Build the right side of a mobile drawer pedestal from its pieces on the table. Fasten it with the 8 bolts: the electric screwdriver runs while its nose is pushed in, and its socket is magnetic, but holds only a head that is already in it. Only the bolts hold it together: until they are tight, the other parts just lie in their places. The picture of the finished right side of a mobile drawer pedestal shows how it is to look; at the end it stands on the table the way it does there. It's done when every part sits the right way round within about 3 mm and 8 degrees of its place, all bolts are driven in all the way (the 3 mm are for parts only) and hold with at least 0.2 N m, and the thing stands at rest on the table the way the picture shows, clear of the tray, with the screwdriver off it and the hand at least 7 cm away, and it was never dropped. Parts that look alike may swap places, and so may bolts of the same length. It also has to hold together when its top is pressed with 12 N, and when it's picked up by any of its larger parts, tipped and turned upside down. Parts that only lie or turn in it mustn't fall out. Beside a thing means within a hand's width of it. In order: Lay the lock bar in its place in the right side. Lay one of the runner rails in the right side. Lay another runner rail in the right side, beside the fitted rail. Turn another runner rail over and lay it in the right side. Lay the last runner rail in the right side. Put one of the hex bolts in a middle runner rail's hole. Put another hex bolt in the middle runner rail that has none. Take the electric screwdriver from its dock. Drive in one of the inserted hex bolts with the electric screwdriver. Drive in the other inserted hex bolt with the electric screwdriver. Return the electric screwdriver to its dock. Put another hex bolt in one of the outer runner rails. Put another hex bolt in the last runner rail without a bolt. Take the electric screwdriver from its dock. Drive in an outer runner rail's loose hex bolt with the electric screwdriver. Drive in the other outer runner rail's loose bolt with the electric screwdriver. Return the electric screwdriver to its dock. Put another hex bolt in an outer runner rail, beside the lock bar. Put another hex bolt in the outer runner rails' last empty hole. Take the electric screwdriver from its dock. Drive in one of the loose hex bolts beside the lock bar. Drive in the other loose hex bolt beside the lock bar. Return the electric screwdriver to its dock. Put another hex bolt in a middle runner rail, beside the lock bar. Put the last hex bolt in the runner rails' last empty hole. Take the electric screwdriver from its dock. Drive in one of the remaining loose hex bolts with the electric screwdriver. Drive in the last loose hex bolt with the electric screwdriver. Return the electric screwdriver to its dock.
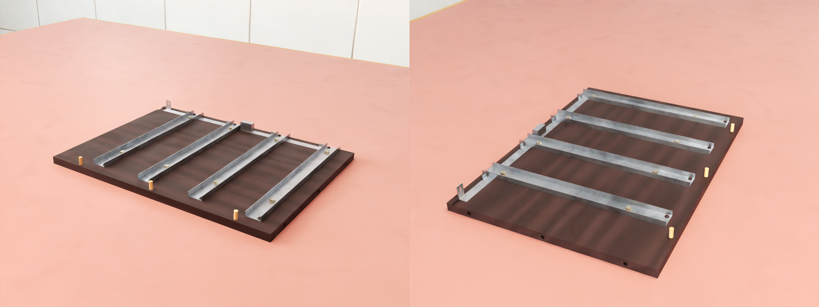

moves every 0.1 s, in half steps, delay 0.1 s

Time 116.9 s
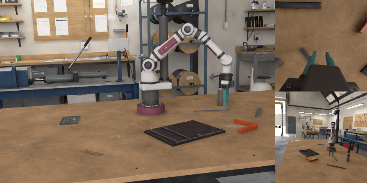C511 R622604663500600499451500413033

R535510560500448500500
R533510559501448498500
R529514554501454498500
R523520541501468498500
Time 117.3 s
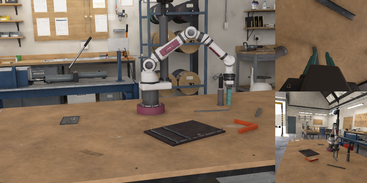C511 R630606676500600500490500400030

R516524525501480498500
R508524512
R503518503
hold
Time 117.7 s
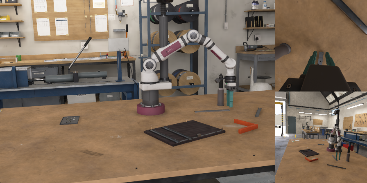C511 R634611683501600500508500400030

hold
hold
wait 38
R500502500
R499506497501500503500
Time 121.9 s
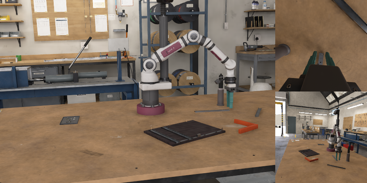C511 R634612683501600500507500400030

R497512497
R497516497
R499516497
R500512500
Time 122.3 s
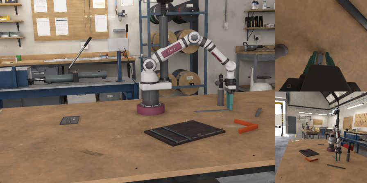C511 R634615682500600501507501400030

R500508500500500500470
hold
hold
hold
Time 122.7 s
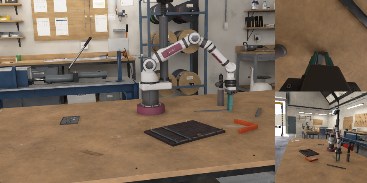C511 R634616682500600501507501400018

hold
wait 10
R500492500
R500482500
R498462499
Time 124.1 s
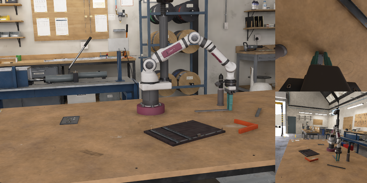C511 R634615682500600501507501400017

R497444497497502501500
R494440487493506502500
R490442475487512501500
R486446463476522502500
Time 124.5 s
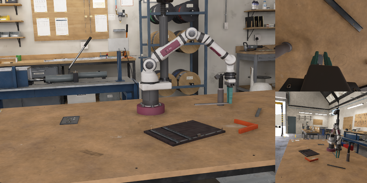C511 R632602679500600496503496400017

R482448451466530500500
R479454443462534499500
R475458440459534495500
R477458440458534493500
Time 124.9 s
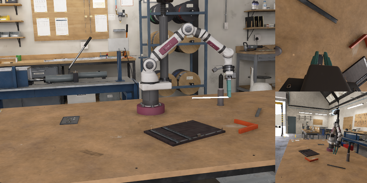C511 R629592669499597474482474405017

R479458441459534491500
R479458443457534488500
R478458445456532486500
R478458445457530484500
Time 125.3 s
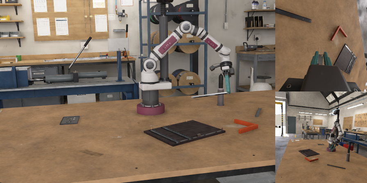C511 R624582656497585447457451424017

R478460445456528481500
R477462447455526479500
R479462447455524477500
R479464447456522475500
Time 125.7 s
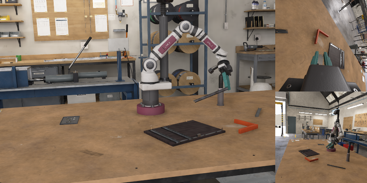C511 R618572642495562422433440457017

R478466449457520473500
R478468451457518471500
R479468452457516471500
R480470450455514471500
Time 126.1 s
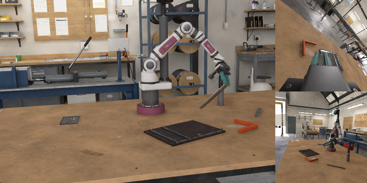C511 R614565632494540408418446482017

R478470449456510469500
R478470451456506469500
R479470454456504469500
R479472454457502467500
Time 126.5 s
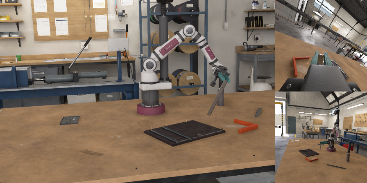C511 R609558622494510401406465502017

R477476453457500467500
R479482458460498470500
R482490463463496473500
R486506474471494481500
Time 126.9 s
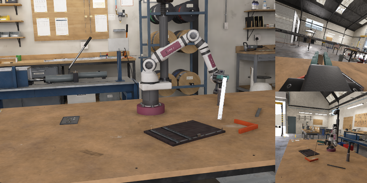C511 R605553612493482402401490509017

R492522482481496487500
R495534490490498492500
R498542495
R500536500
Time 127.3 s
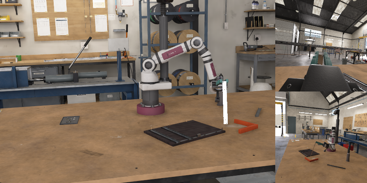C511 R603558609493470405400501507017

R500522500
R500510500
hold
hold
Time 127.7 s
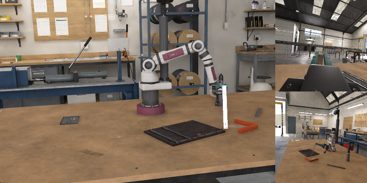C511 R603562609493470405400500507017

R500500500
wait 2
R500502500
R501504503
R502506511506500500500
R502508522515500499500
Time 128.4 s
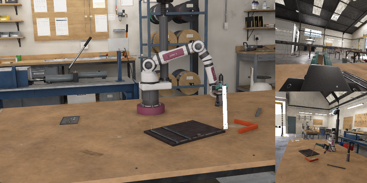C511 R603563609493471405400500507017

R504516540533500497500
R505526562551500495500
R504536570562500493500
R504544570567502493500
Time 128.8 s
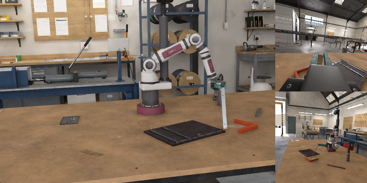C511 R603568619494499400400500506018

R506550570570502494500
R508556569570502494500
R509562563570500494500
R508566554573500493500
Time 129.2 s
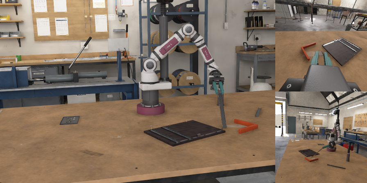C511 R604582636494553415400500507018

R504570546573500493500
R503576544571500492500
R502576535569500493500
R500572528564500494500
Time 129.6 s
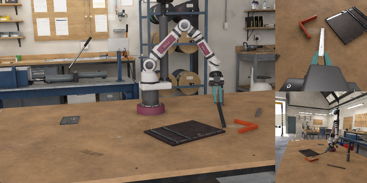C511 R605599646496588452400500508018

R501564520558500494500
R503558510551500495500
R505548504540500496500
R503538503532500495500
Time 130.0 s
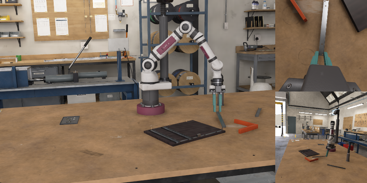C511 R605611649498599484400500508018

R502526501523500496500
R500516500514500497500
R500508500507500498500
hold
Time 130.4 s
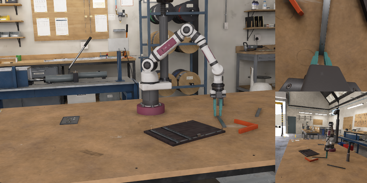C511 R606616649501600498400501509017

R500500500502500501500
hold
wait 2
R500500500500500500515
R500500500500500500514
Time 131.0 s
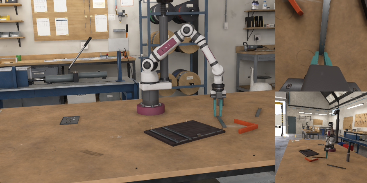C511 R606616649501600499400501509017

hold
hold
hold
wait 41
R500498494
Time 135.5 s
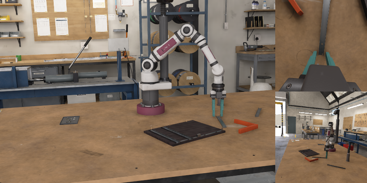C511 R606616649501600499400501509031

R499498485
R497498469
R496496454
R496496443
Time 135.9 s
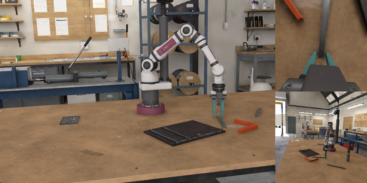C511 R605615644500600499400501509031

R493500438500500500500
R494504436
R494506440
R494504453
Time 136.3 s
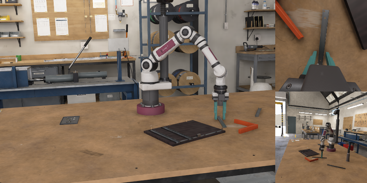C511 R604616629501600500400501509031

R495504468500502500469
R498502482
R500500494498500499500
R500500500
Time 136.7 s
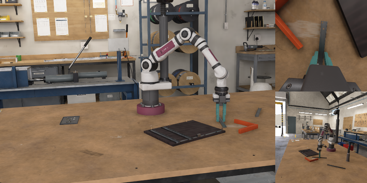C511 R604616625501600500400501509018

hold
hold
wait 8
R500496500
R500484500
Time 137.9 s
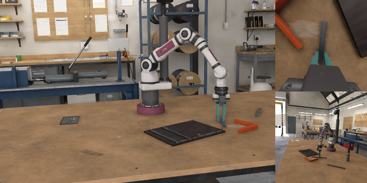C511 R604616625501600500400501509017

R497470497500498500500
R487458489500496500500
R472456477500490500500
R452460463501482503500
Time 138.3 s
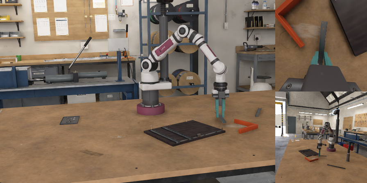C511 R602609623502600499400502507017

R437468451501478503500
R430476446499476502500
R429482444499474502500
R429486444499472502500
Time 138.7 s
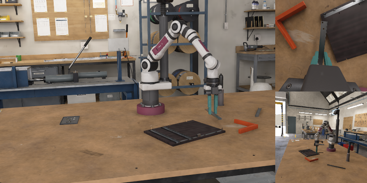C511 R589602612502600500401502490017

R429492444499474502500
R428500446499474502500
R427504443499474502500
R427510443499474502500
